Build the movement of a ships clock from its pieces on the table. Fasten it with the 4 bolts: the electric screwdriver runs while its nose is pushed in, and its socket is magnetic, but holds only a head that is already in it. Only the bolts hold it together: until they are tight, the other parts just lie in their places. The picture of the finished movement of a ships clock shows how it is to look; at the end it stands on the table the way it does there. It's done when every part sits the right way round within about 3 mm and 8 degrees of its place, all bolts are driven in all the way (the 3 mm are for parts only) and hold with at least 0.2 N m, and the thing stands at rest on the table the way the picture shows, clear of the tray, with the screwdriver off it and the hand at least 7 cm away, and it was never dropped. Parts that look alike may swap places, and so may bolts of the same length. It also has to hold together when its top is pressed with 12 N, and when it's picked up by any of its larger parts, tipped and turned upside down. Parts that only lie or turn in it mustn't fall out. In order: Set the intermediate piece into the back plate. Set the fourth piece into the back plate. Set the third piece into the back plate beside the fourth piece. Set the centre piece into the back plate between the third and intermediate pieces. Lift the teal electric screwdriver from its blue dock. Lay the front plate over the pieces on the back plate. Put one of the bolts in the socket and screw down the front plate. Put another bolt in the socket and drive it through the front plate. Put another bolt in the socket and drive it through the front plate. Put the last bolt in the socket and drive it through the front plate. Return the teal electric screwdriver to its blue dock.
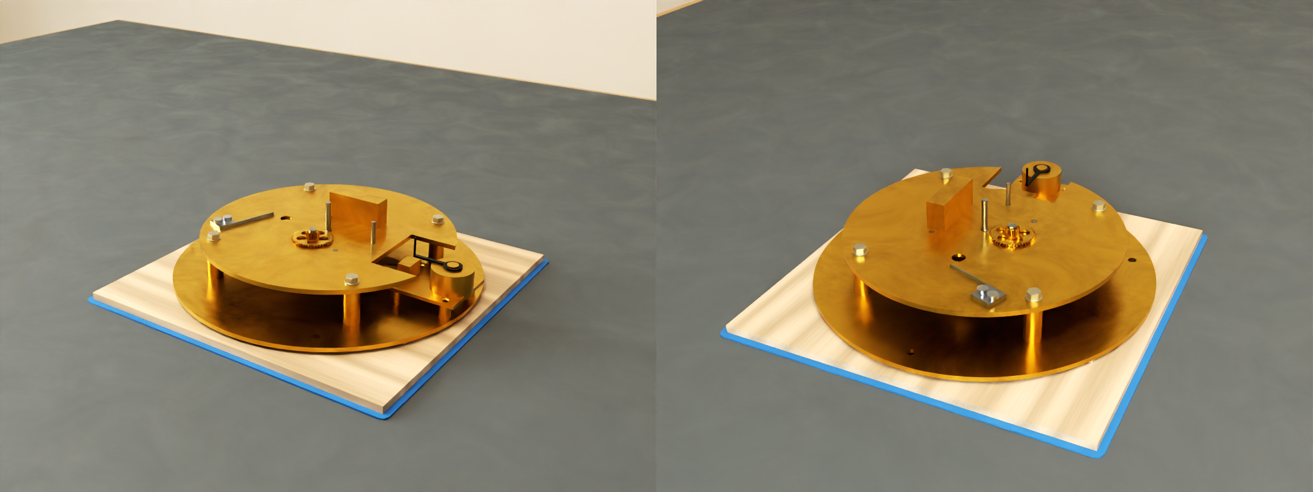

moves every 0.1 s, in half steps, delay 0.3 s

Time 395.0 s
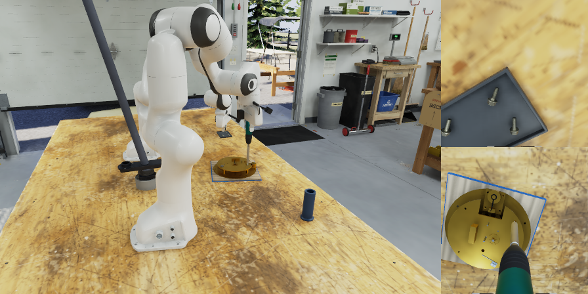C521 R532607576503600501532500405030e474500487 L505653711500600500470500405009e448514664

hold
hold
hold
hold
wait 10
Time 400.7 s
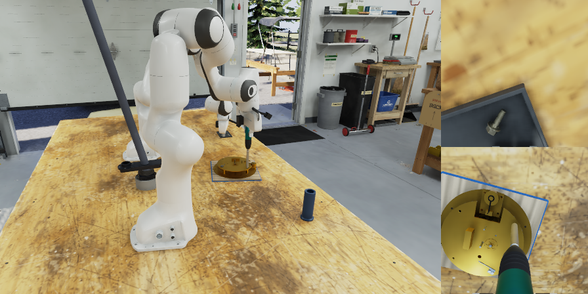C521 R532613576504600501532500405030e476501489 L505662711500600500487500401002e454520667

L501494498
L501486498
L501478498
L500476500
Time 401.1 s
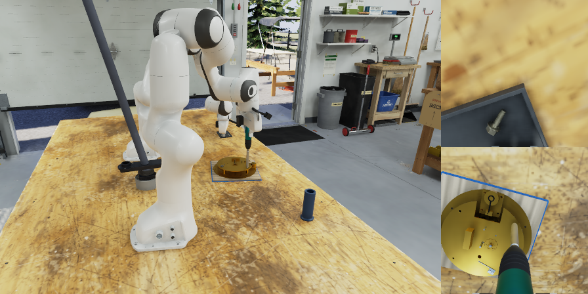C521 R532613576504600502532500405030e476501489 L505661711500600500487500401003e454520667

L500474500
L500480500
L502486501
L500494500
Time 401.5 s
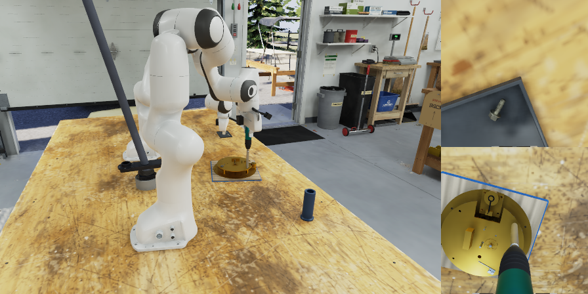C521 R532613576504600501532500405030e476501489 L505657711500600500487500401003e451517665

hold
L500500500
hold
hold
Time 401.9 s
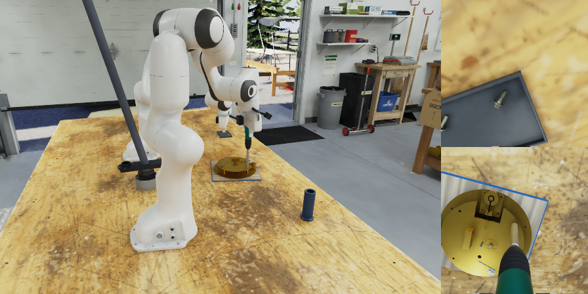C521 R532613576504600502532500405030e476501489 L505654711500600500487500401003e450515664

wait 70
L499492497
L498482490499496502500
R498506499 L502472479493486505500
L506466463487474511500
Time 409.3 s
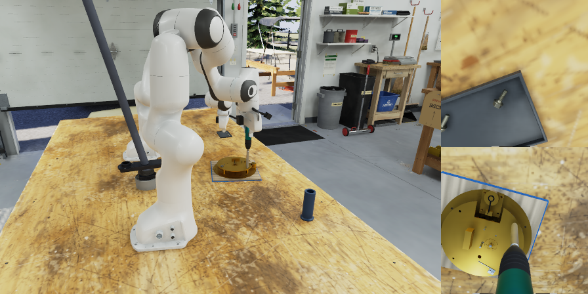C521 R532613576504600501532500405030e476501489 L505654711500600500487500401003e450515664

R499506497 L510464442479458518500
R499508497 L512466421470446523500
L510470408465440527500
R498508499 L508472403462438530500
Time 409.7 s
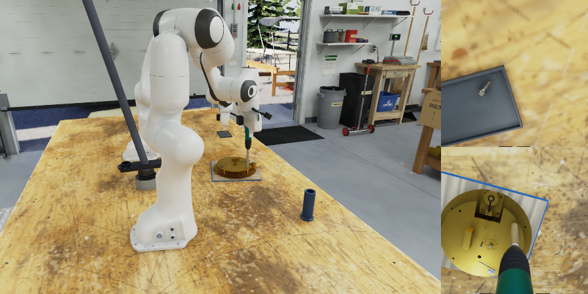C521 R532613575504600502532500405030e476501489 L506647703494599490507491401003e446511659

R500508500 L507470400459440531500
R500510500 L510470399458442532500
L513472398457444534500
R499510497 L513474398456446536500
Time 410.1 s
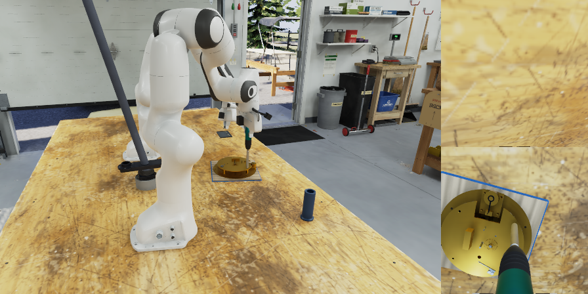C521 R532613576503600502532500405030e477501489 L508641683485590460553473420003e445510657

L512474400454452537500
R499510497 L512474405453456538500e521514502
R498510499 L513474405451460538500
L516474405451464538500
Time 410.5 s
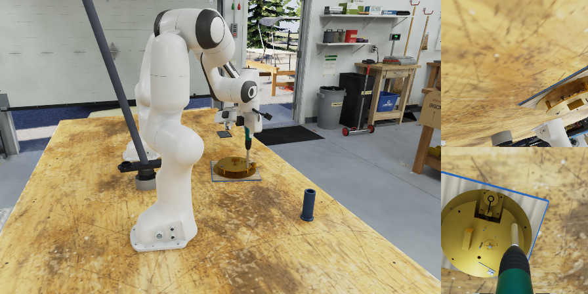C521 R532614575503600502532501405030e477501489 L510635661486570430586473456003e447511657

L515476415455470535500
L511480427459476531500
L508486446469484520500
L505492464477490513500
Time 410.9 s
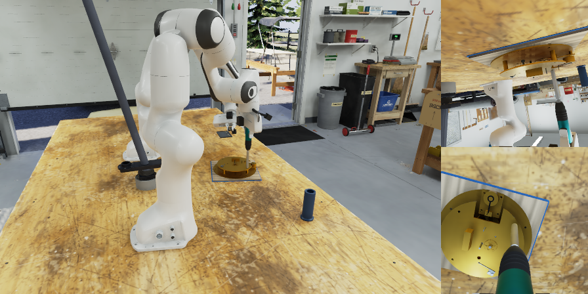C521 R532614576503600502532500405030e477501489 L513630642492540408599490487003e451514657

L504496484487494507500
L500500496
hold
L500500500
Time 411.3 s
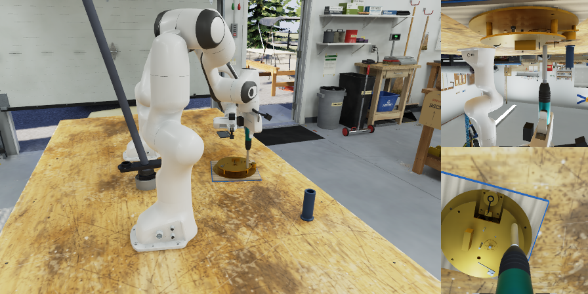C521 R532614576503600502532500405030e477501489 L515627633497523403600500497003e454516658

R498508499
hold
hold
hold
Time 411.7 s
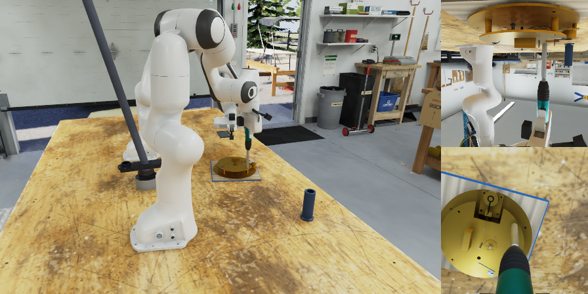C521 R532614576503600502532500405030e477501489 L515627633497523403600500497003e454516658

hold
hold
hold
hold
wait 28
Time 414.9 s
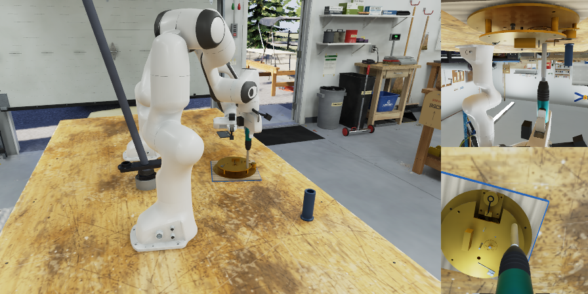C521 R532614576503600501532500405030e477501489 L515627633497523403600500497003e454516658

hold
hold
hold
hold
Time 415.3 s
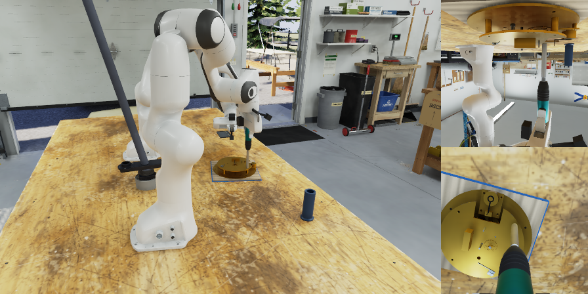C521 R532614576503600501532500405030e477501489 L515627633497523403600500497003e454516658

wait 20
R498506499
R498502499
R498494499
R499486497
R500470500
R500446504
R498426512
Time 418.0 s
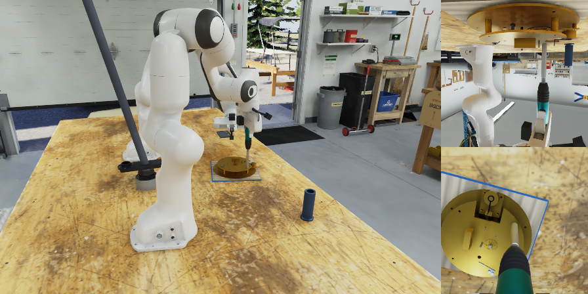C521 R532613575504600502532501405030e476501488 L515627633497523403600500497003e454516658

R495418522
R492416537
R487422547
R479434561
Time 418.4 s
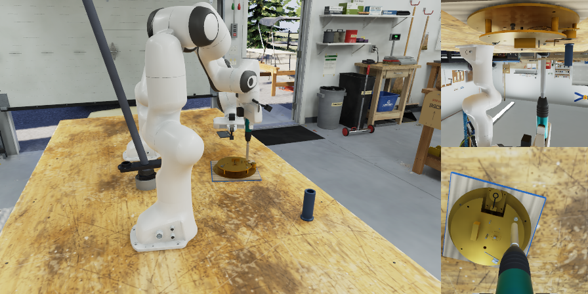C521 R531599578503600502532500405030e471500485 L515627633497523403600500497003e454516658

R474446575
R474454584
R478460590
R477468592
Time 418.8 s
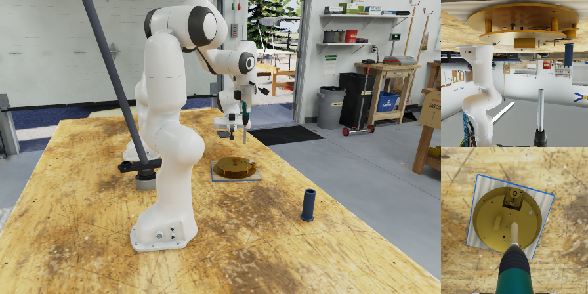C521 R527585590503600501532500405030e472500488 L515627633497523403600500497003e454516658

R476476589
R473484590
R472492592
R473500585
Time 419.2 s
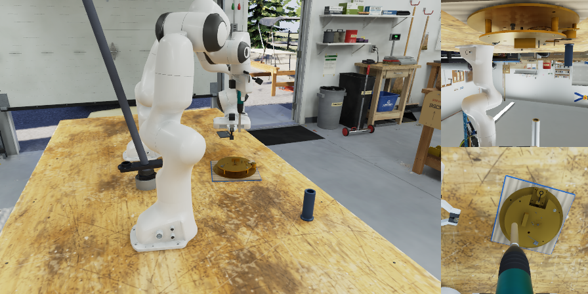C521 R522578609503600501532500405030e480505498 L515627633497523403600500497003e454516658

R477504578
R483504559
R489504539
R496500520
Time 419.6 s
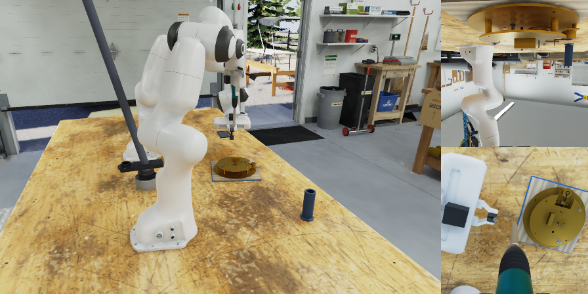C521 R516577628503600501532500405030e486513511 L515627633497523403600500497003e454516658

hold
hold
hold
R500500500
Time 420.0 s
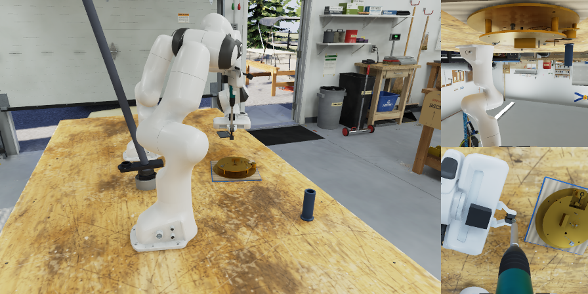C521 R515578633503600501532500405030e487517516 L515627633497523403600500497003e454516658

hold
hold
R500498500
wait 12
R500500500
R500504500
R500508500
R500512500
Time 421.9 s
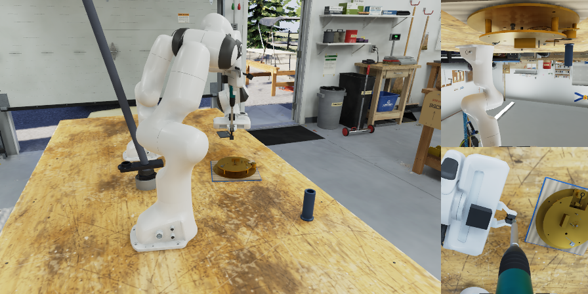C521 R515578633503600501532500405030e487517516 L515627633497523403600500497003e454516658

R502514501
R504514502
R503512499
R499510497
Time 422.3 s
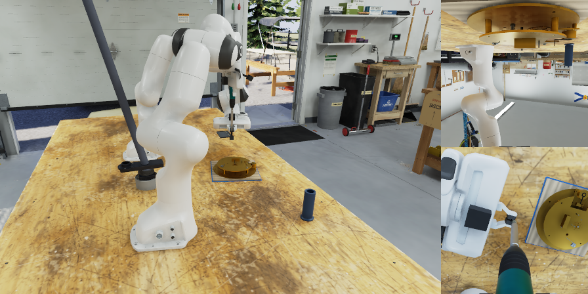C521 R515581633503600501532500405030e487517516 L515627633497523403600500497003e454516658

R498508499
R500510500
R500512500
R502514501
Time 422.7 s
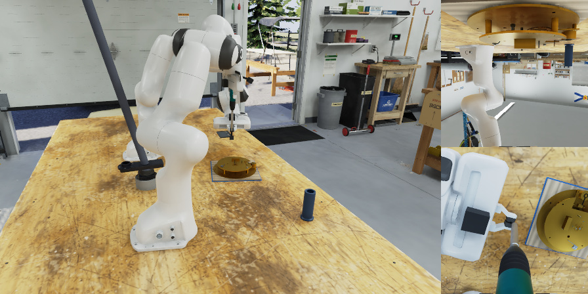C521 R515583633503600501532500405030e487517516 L515628633497523403600500497003e454517658

R500514500
hold
hold
hold
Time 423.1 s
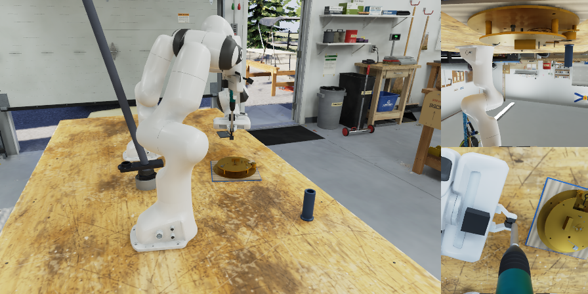C521 R515584633503600502532501405030e488517516 L515628633497523403600500497003e454517658

L500496500
R501504498
hold
R501504498
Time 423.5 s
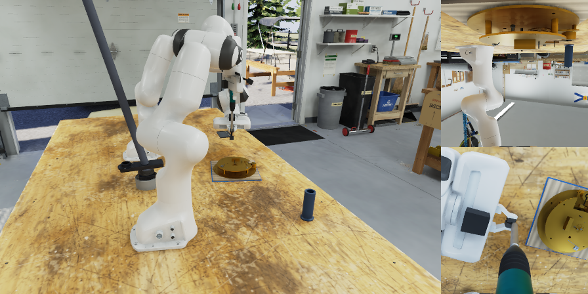C521 R515584633502600501532501405030e488517516 L515628633497523403600500497003e454517658

hold
hold
hold
hold
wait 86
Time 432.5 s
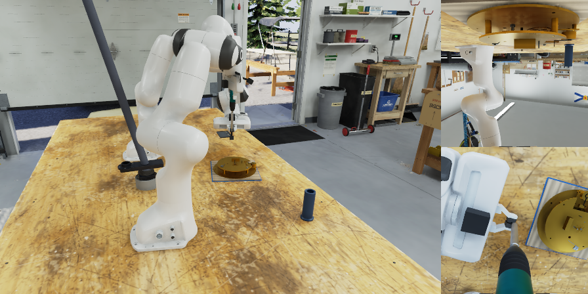C521 R515584633502600502532501405030e488517516 L515628633497523403600500497003e454516658

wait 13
R500504500
R500500500
R500496500
R500490500
R500484500
R499478502
R499478502
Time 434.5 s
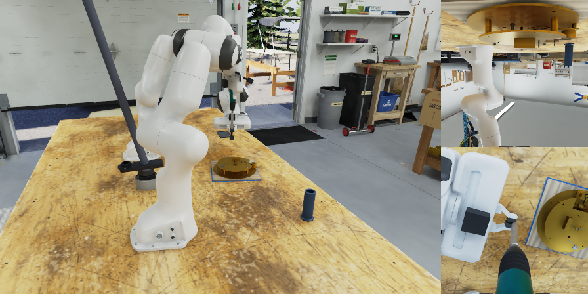C521 R515583633503600501532500405030e488517516 L515627633497523403600500497003e454516658

R497482501
R498488499
R500490500
hold
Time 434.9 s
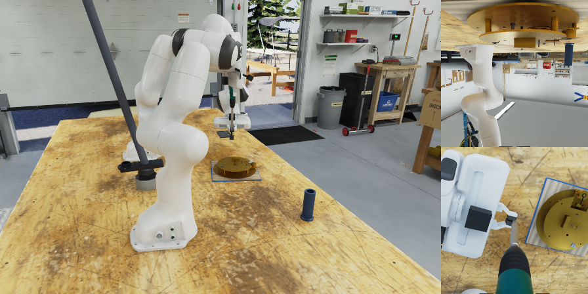C521 R515579633503600501532500405030e487517516 L515627633497523403600500497003e454516658

R500498500
hold
hold
hold
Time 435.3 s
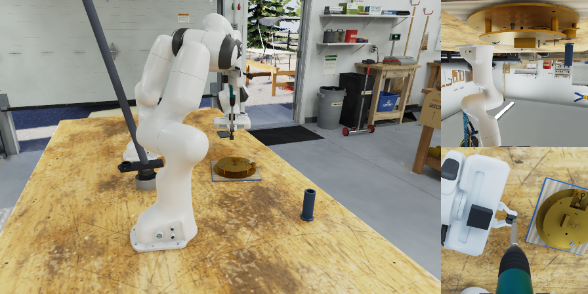C521 R515578633503600501532500405030e487517516 L515627633497523403600500497003e454516658

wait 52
R501502498
R501506498
R503510499
R502512501
R502516501
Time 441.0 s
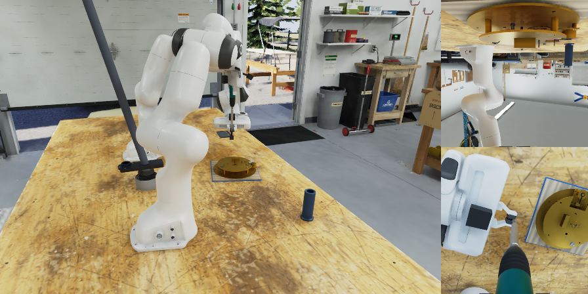C521 R515579633503600501532500405030e487517516 L515627633497523403600500497003e454516658

R499514502
R500512500
R500508500
R500508500
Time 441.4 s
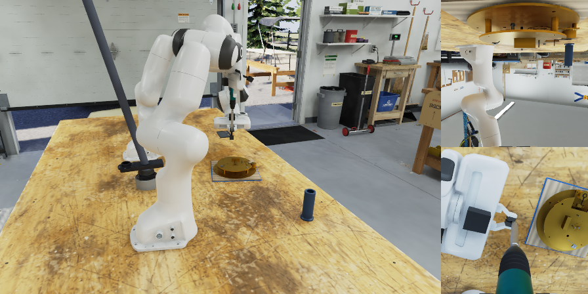C521 R515582633503600501532500405030e487517516 L515627633497523403600500497003e454516658

R500508500
R500510500
R500512500
R498512499
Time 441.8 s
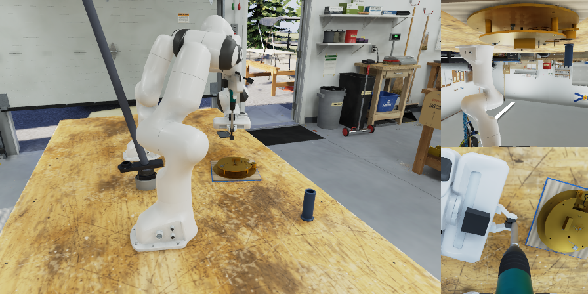C521 R515584633503600501532500405030e488517516 L515628633497523403600500497003e454517658

hold
hold
hold
R500502500
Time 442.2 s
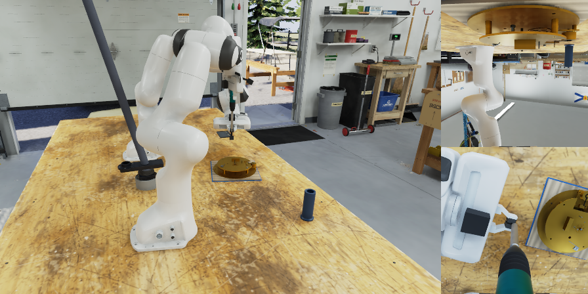C521 R515585633503600501532500405029e488517516 L515628633497523403600500497003e454517658

R502502501
hold
hold
hold
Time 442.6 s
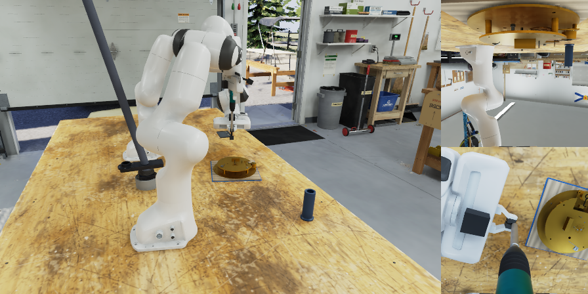C521 R515584633503600501532500405030e488518517 L515628633497523403600500497003e454517658

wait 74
L500498500500500500514
R500500500
R501496498
R498494499
R499488502
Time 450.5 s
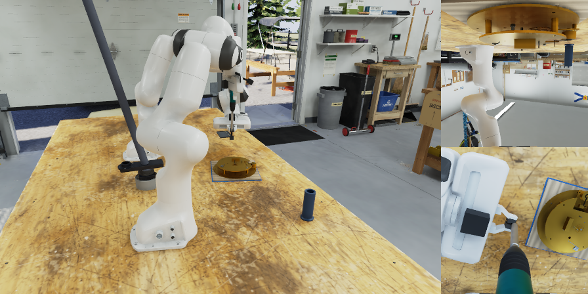C521 R515584633503600501532500405030e488518517 L515627633497523403600500497011e454516658

L500502504
R500496500 L501500512
R498498495 L499498527503502499500
R497496489 L499498545504504500497
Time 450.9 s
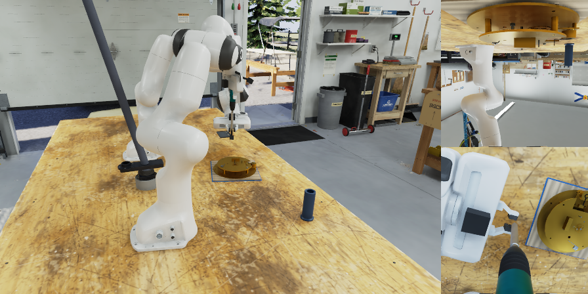C521 R515583633503600501532500405030e488517517 L515627633497523403600500497017e454516658

R491496477 L500504561512512499507
R486502463 L499510572522522498500
R482508448 L496516581532534494500
R480516435 L493524591543544491500
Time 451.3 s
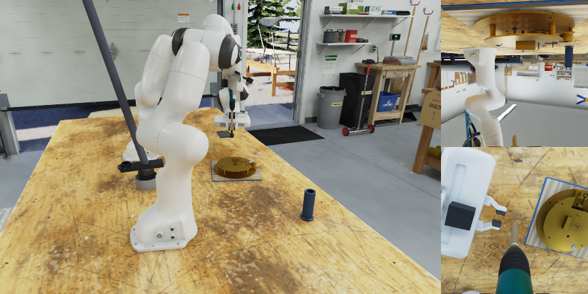C521 R514583631503600501532500405030e487515514 L515627642493527404600500493014e454517661

R478528425 L493528596549550485500
R475536423 L495528597551554480500
R475542431 L494530601550556474500
R476542442 L494532601547556471500
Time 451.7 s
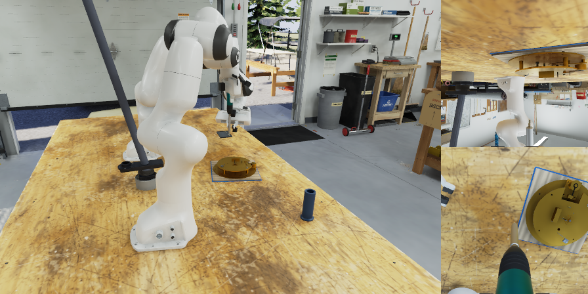C521 R510587618503600502532501405030e481507504 L513632661470554421593499464014e456519661

R479546455 L496530602545556465500
R485548465 L499522597543556461500
R492548473 L499520597537556456500
R494542481 L499522597532556451500
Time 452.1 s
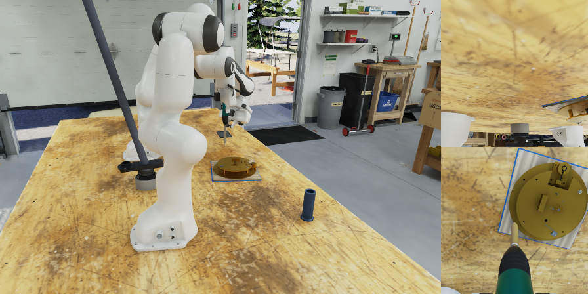C521 R505597605503600502532501405030e475503496 L512639683461582458571499430014e455517658

R498532487 L499528592527550453500
R499518493 L501534580521544457500
R500508496 L502536562514534464500
L500536543511524474500
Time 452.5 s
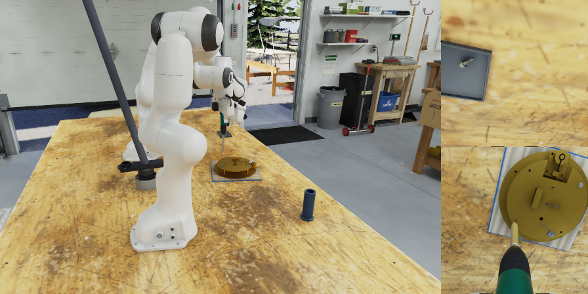C521 R504606601503600501532500405030e475503496 L512643703481598491538499408014e450513659

L500530525506514485500
L500526509
L502514501
hold
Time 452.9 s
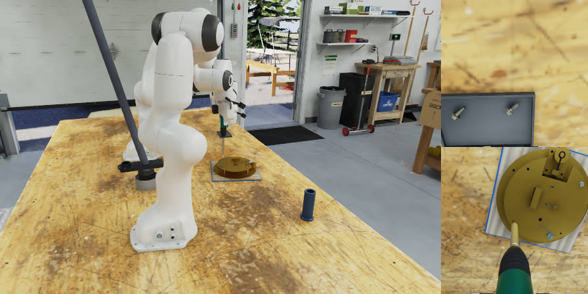C521 R504607600503600501532500405030e476503496 L512651713499600499519500402014e451516664

L500500500501500498500
hold
hold
hold
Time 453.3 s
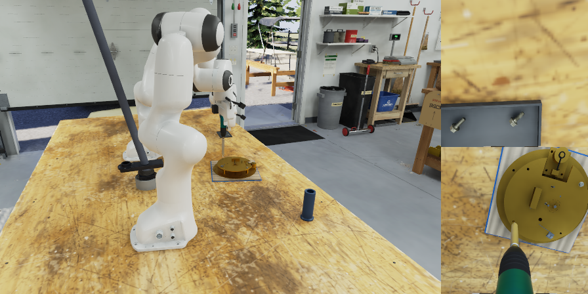C521 R504607600503600501532500405030e476503496 L512652714500600500519500402014e452517665

hold
hold
hold
hold
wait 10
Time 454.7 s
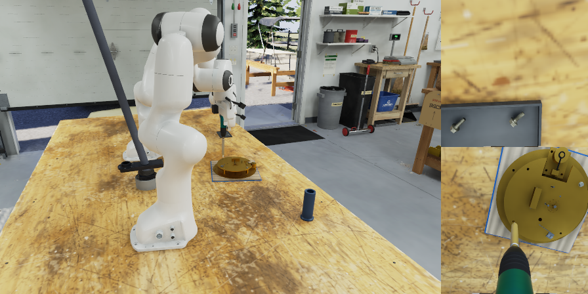C521 R504607600503600501532500405030e476503496 L512652714500600500519500402014e452517665

hold
hold
hold
hold
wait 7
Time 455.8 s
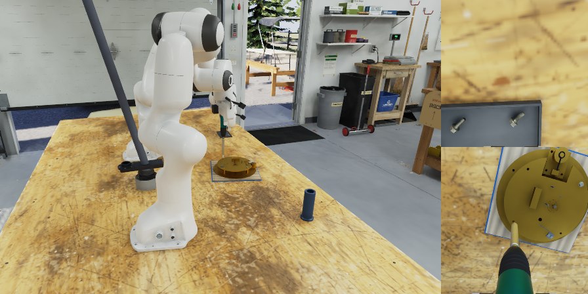C521 R504607600503600501532500405030e476503496 L512652714500600500519500402014e452517665

hold
hold
hold
hold
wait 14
